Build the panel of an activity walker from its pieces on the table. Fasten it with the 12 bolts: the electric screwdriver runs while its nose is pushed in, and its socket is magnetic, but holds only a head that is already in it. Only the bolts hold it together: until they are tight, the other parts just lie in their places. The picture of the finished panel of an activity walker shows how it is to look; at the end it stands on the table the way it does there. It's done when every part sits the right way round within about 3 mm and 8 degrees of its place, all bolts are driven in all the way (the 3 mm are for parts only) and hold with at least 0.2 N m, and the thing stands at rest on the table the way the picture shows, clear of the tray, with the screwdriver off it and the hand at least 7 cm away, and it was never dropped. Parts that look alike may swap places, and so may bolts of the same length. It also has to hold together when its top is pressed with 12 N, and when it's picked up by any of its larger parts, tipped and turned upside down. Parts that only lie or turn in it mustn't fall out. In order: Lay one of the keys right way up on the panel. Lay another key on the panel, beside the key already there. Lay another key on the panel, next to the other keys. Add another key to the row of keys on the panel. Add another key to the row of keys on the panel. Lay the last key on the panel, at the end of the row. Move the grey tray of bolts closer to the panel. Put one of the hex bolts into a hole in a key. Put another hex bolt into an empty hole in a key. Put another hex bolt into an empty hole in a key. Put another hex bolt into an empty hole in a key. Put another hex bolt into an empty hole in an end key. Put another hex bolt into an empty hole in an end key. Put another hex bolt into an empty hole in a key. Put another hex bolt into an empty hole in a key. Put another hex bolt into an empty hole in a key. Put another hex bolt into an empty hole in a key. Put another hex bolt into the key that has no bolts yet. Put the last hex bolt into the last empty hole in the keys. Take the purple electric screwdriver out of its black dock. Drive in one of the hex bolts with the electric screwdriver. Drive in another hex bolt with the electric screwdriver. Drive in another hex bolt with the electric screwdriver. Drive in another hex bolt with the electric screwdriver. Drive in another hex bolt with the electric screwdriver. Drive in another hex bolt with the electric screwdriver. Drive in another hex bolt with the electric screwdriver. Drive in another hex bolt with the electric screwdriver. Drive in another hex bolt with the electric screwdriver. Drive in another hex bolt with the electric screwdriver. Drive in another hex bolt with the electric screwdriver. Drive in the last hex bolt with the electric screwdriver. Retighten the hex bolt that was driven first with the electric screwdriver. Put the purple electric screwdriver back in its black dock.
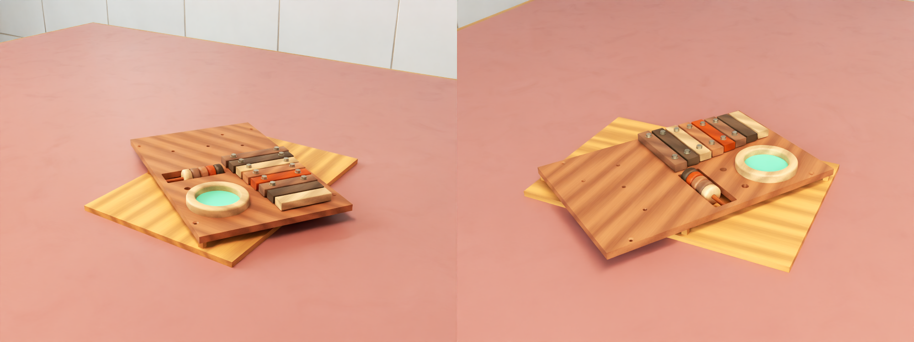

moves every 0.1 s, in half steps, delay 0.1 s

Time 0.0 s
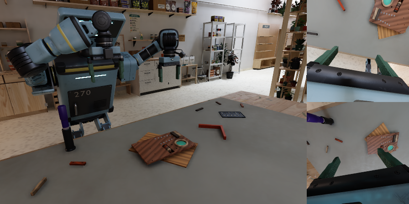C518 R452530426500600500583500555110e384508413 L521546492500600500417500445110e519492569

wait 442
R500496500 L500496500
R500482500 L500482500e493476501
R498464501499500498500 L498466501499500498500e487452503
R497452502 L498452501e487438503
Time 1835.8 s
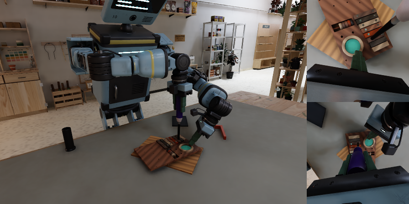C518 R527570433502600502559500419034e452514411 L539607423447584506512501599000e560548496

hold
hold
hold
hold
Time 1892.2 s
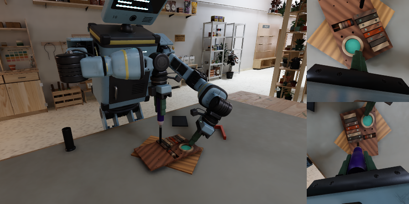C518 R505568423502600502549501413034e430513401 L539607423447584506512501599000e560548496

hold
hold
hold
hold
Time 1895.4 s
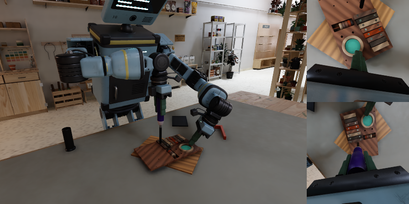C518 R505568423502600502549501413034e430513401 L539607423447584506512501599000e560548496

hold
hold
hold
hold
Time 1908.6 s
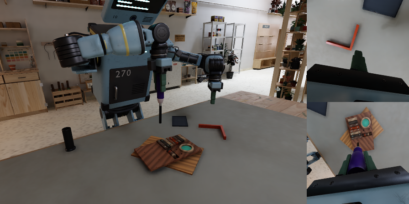C518 R505542423502600502549501413034e431500401 L582580483500600501512499599000e591529559

hold
hold
hold
hold
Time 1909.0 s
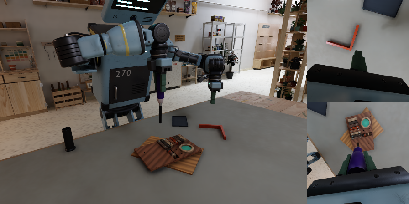C518 R505542423502600502549501413034e431500401 L582580483500600501512499599000e591529559

hold
hold
hold
hold
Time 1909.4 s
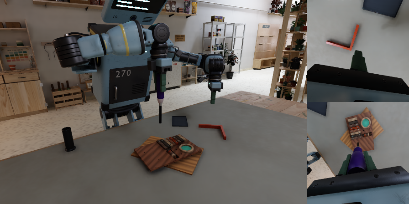C518 R505542423502600502549501413034e431500401 L582580483500600501512499599000e591529559

hold
hold
hold
hold
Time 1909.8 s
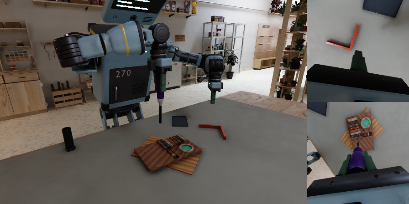C518 R505542423502600502549501413034e431500401 L582580483500600501512499599000e591529559

hold
hold
hold
hold
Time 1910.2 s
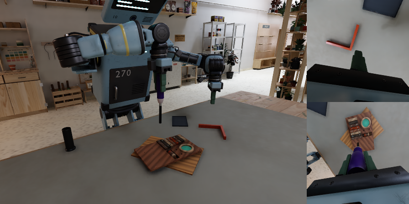C518 R505542423502600502549501413034e431500401 L582580483500600501512499599000e591529559

hold
hold
hold
hold
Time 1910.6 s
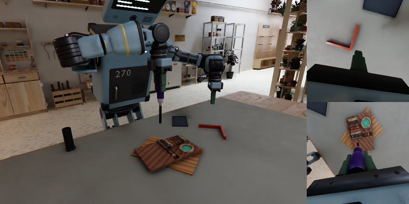C518 R505542423502600502549501413034e431500401 L582580483500600501512499599000e591529559

hold
hold
hold
hold
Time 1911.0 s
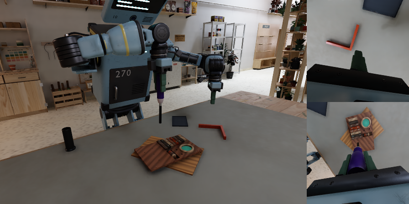C518 R505542423502600502549501413034e431500401 L582580483500600501512499599000e591529559

hold
hold
hold
hold
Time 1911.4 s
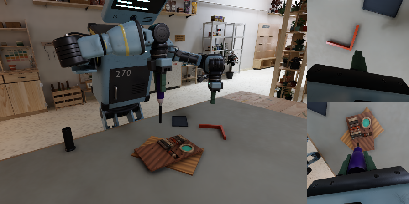C518 R505542423502600502549501413034e431500401 L582580483500600501512499599000e591529559

hold
hold
hold
hold
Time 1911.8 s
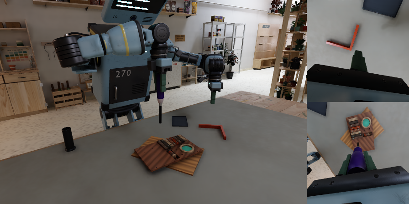C518 R505542423502600502549501413034e431500401 L582580483500600501512499599000e591529559

hold
hold
hold
hold
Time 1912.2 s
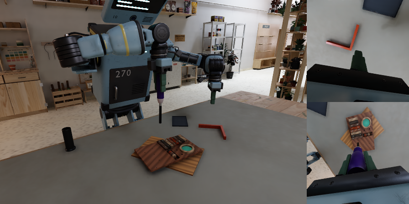C518 R505542423502600502549501413034e431500401 L582580483500600501512499599000e591529559

hold
hold
hold
hold
